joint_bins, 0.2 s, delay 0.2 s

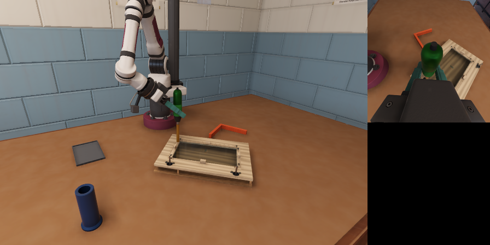R joints 42 28 123 -116 -81 47, 264 -41 152, 9 74 -66, 99 -10 2, 31. Camera 873 -397 426, -78 48 -40, 52 86 2

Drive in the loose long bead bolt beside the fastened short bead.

132 123 136 128 134 115 0
